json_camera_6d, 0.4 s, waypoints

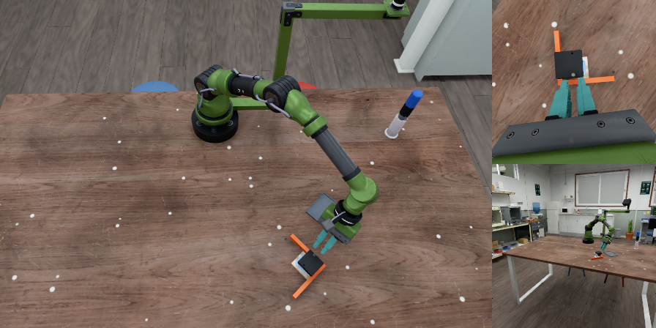R 211 227 942, -35 74 57, -74 -59 32, 15. Camera 1013, 2 -51 -86
{"arm": {"position": [0.211, 0.227, 0.942], "rotation": [-0.575, 0.315, -0.755, -0.742, -0.590, 0.319], "gripper": 0.015}}

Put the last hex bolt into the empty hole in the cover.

{"arm": {"position": [0.258, 0.183, 0.981], "rotation": [-0.203, 0.529, -0.824, -0.966, -0.246, 0.080], "gripper": 0.014}}
